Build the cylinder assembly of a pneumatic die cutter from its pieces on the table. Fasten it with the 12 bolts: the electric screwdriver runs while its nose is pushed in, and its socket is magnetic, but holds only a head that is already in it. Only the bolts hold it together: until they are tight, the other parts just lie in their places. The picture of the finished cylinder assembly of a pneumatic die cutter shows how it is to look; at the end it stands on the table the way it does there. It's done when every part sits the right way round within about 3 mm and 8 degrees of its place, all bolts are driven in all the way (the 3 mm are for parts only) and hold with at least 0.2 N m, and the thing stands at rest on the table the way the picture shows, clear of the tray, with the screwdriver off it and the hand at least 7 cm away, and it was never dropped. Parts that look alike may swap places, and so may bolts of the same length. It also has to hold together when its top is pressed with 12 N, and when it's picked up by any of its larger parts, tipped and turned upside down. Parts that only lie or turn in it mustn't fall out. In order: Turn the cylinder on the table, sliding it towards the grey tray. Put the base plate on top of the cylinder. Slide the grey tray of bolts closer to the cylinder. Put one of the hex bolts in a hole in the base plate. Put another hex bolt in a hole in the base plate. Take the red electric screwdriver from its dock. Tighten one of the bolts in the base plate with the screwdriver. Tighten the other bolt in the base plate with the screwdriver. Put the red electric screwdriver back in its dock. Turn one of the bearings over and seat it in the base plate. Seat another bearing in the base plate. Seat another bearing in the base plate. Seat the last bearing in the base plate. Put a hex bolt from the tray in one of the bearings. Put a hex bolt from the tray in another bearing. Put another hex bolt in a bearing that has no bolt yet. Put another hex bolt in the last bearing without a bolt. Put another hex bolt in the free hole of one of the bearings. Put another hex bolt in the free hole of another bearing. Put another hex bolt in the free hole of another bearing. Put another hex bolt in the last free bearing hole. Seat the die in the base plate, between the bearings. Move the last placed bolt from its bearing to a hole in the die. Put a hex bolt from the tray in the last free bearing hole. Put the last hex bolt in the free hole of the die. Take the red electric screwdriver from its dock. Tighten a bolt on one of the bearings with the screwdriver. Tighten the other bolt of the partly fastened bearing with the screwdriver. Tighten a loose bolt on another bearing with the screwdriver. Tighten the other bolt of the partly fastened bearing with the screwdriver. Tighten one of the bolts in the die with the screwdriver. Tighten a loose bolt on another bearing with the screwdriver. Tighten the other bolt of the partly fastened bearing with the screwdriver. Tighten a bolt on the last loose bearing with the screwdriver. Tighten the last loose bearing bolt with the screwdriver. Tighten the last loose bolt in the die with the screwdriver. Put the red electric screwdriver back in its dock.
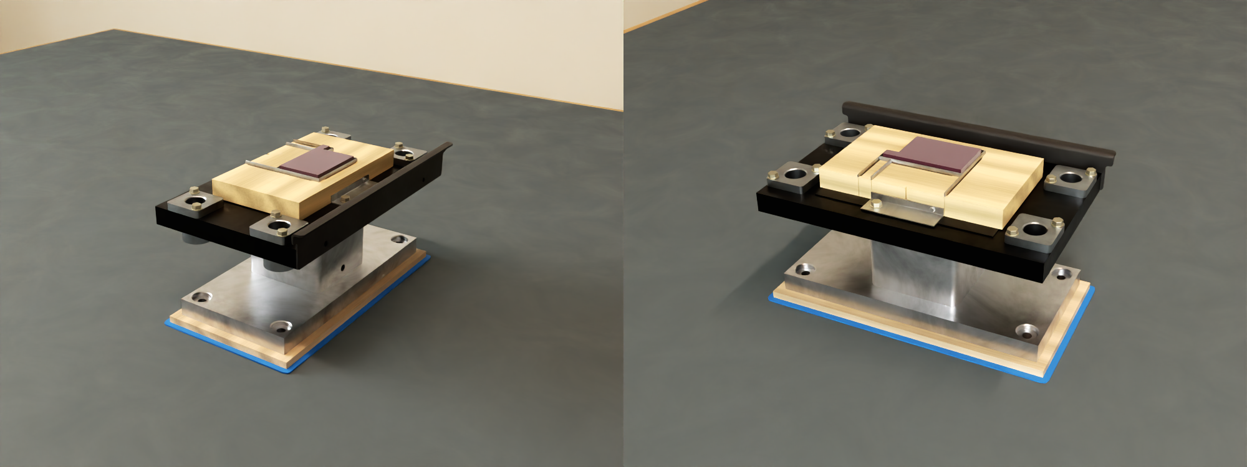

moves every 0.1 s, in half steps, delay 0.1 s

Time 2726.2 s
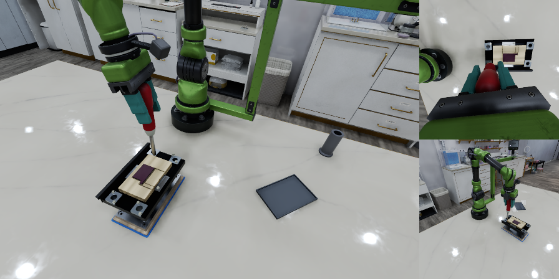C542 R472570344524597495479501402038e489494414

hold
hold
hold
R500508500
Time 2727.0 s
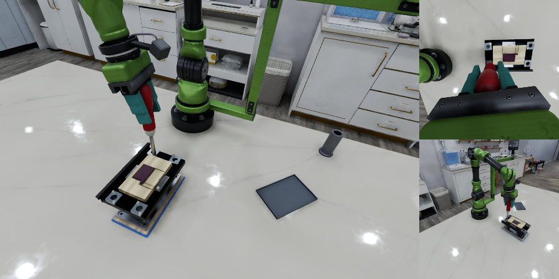C542 R472570344524597495479501402038e489494414

hold
hold
hold
R500510500
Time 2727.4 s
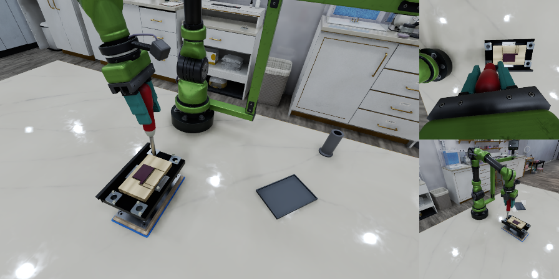C542 R472571344524597495479501402038e489494414

hold
hold
hold
hold
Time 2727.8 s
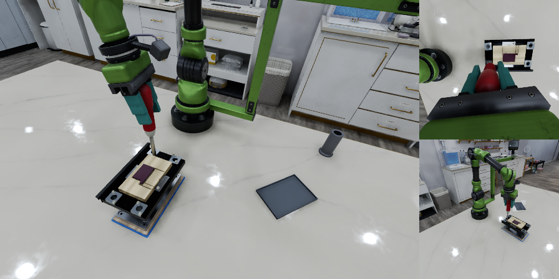C542 R472571344524597495479501402038e489494414

hold
hold
hold
R500510500
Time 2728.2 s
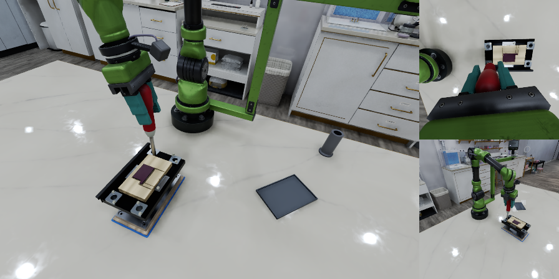C542 R472571344524597495479501402038e489494414

hold
hold
hold
hold
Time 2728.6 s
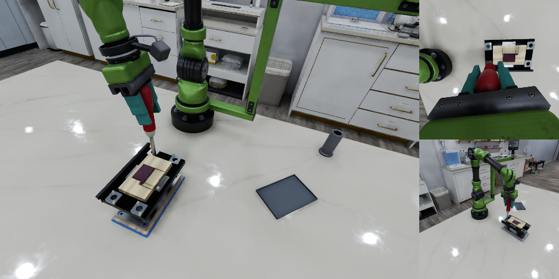C542 R472571344524597495479501402038e489494414

hold
hold
hold
hold
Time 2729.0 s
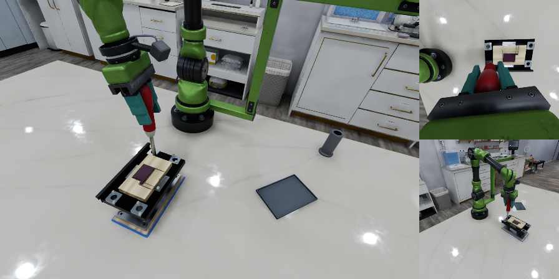C542 R472571344524597495479501402038e489494414

hold
hold
hold
hold
hold
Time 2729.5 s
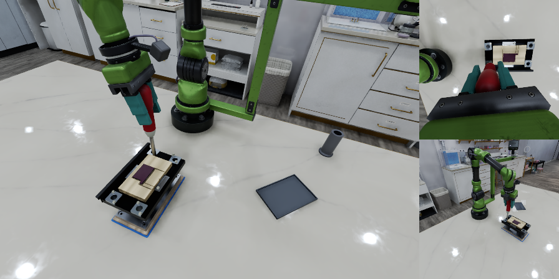C542 R472571344524597495479501402038e489494414

hold
hold
hold
hold
hold
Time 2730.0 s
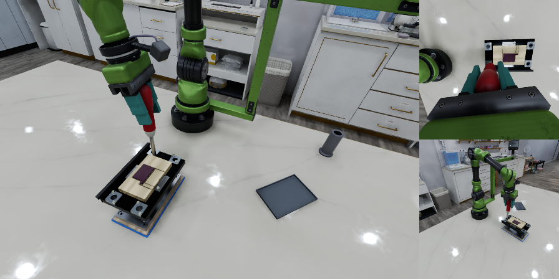C542 R472571344524597495479501402038e489494414

hold
hold
hold
hold
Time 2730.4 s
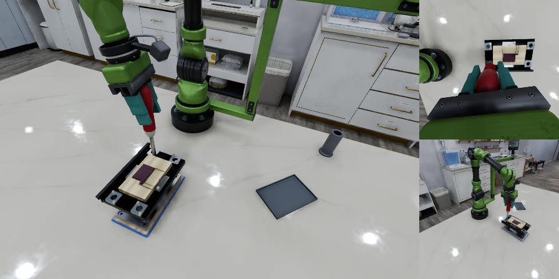C542 R472571344524597495479501402038e489494414

hold
hold
hold
hold
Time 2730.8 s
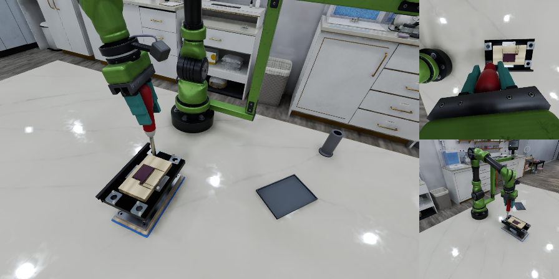C542 R472571344524597495479501402038e489494414

hold
hold
hold
hold
hold
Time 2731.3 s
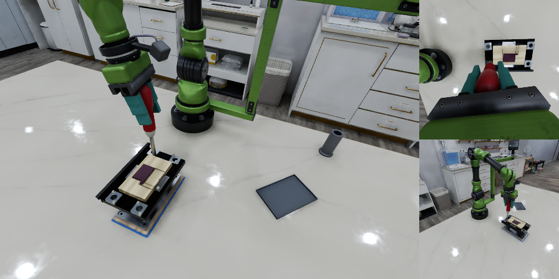C542 R472571344524597495479501402038e489494414

hold
hold
hold
hold
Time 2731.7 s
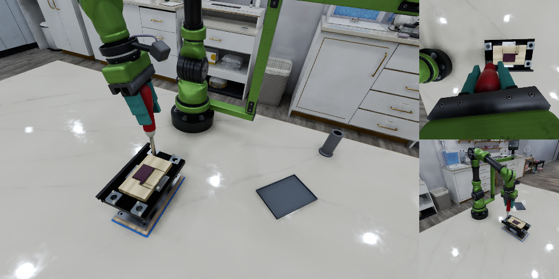C542 R472571344524597495479501402038e489494414

hold
hold
hold
hold
hold
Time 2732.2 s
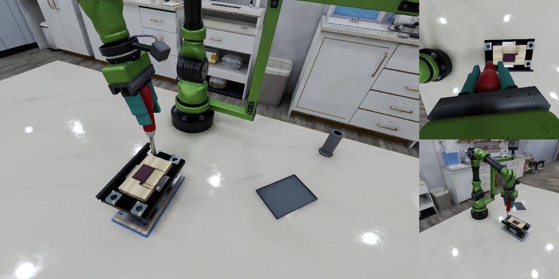C542 R472571344524597495479501402038e489494414

hold
hold
hold
hold
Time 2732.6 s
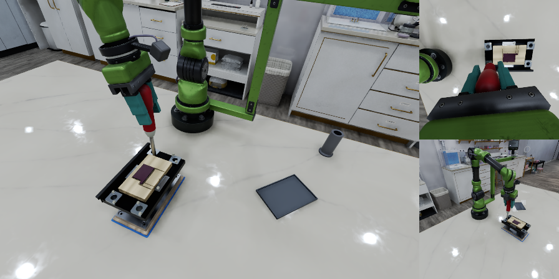C542 R472571344524597495479501402038e489494414

hold
hold
hold
hold
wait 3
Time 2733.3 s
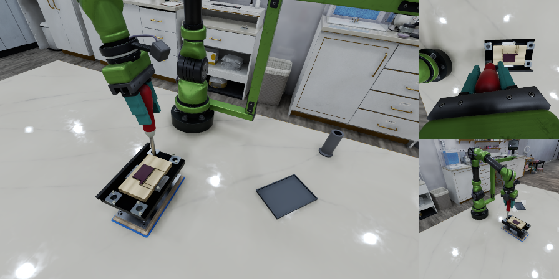C542 R472571344524597495479501402038e489494414

hold
hold
hold
hold
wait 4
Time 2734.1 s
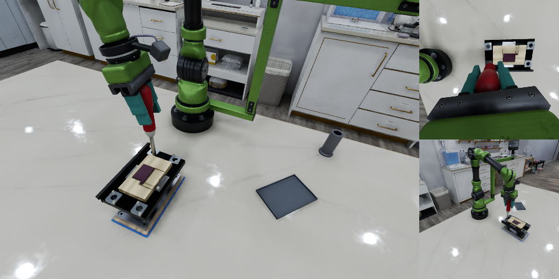C542 R472571344524597495479501402038e489494414

hold
hold
R500500500
R500480500
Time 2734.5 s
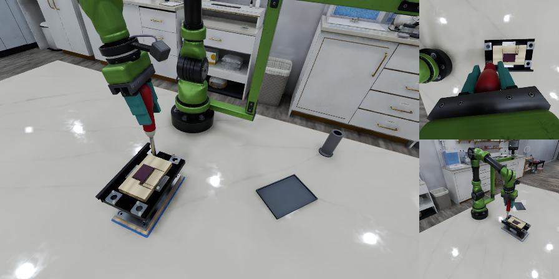C542 R472571344524597495479501402038e489494414

R510466500
R533462499
R551470501
R555488501
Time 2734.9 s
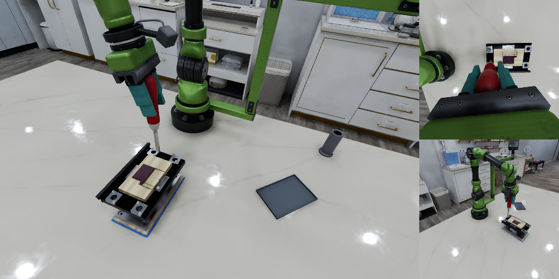C542 R476564343524597495479500402038e490493417

R542502501e514500513
R524510500
R510510502
R504508501
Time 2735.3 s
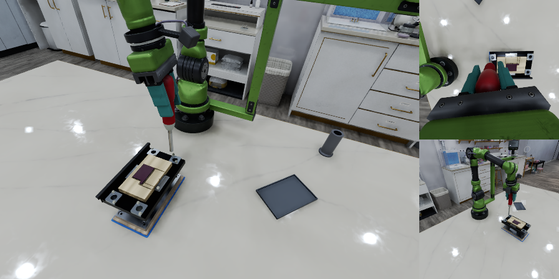C542 R484565344524597495479500402038e493494420

R500504498
R500502498
R500500500
hold
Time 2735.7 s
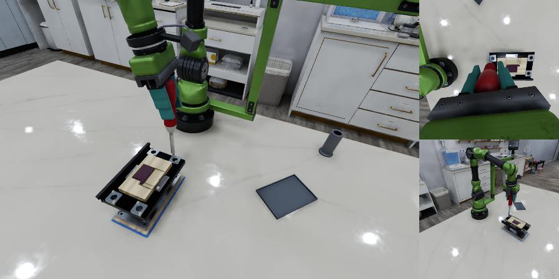C542 R485567344524597495479500402038e492494419

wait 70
R500500500
R500504500
R500508500
R500510500
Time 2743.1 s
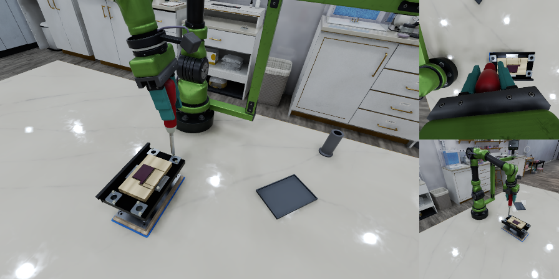C542 R484567344524597495479500402038e492494419

R500510500
R498512500
hold
hold
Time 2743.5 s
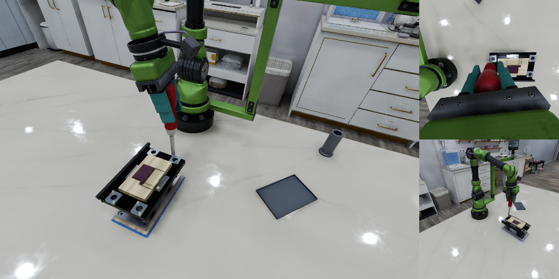C542 R485569344525597495479501402038e492494419

hold
R500508500
hold
R500508500
hold
R500510500
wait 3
R498508500
hold
hold
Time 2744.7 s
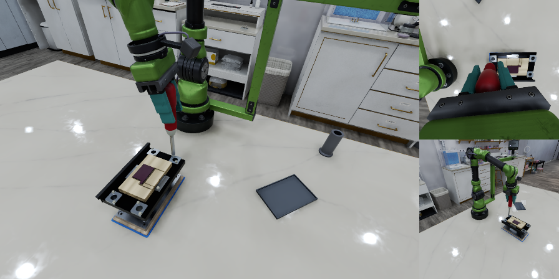C542 R485569344524597495479501402038e492494418

R500508500
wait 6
R498508500
R496510501
R496510499
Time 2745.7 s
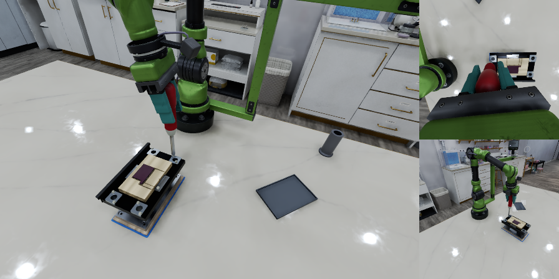C542 R484569344525597495479501402038e492494418

R496508497
R501508496
R503510496
R504510499
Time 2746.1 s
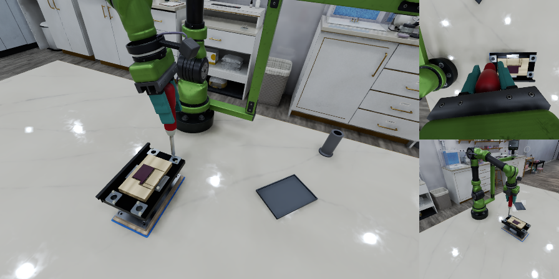C542 R484569343525597496478501402038e492493418

R504508501
R502508502
R501508504
R499506504
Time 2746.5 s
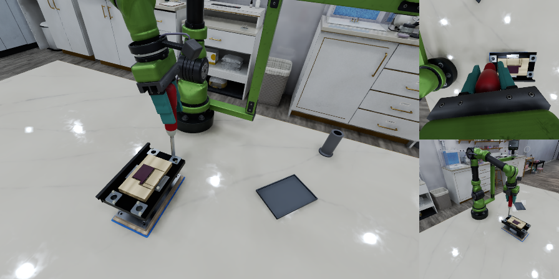C542 R485569344524597495479501402038e492494418

R497508504
R496508501
R494508499
R496508497
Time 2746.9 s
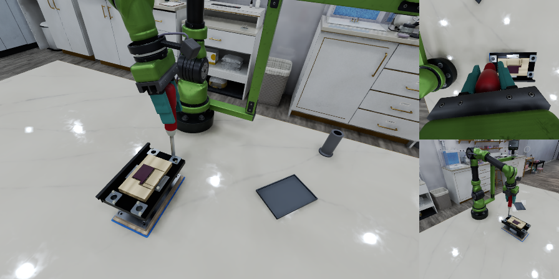C542 R484570344525597495479500402038e492494419

R500508498
R502510498
hold
hold
